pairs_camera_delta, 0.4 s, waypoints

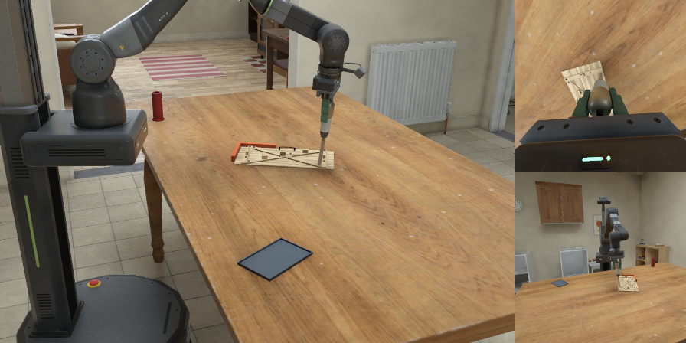R 203 -166 1622, -3 88 47, -32 43 -84, 34. Base. Camera 1420, 0 -92 -39

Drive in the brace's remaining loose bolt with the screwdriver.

position x=-7 y=-1 z=+8 rotation rx=-2.6 ry=+1.0 rz=-2.2 grip=-33 | base forward=+0 left=+0 turn_left=+0.0
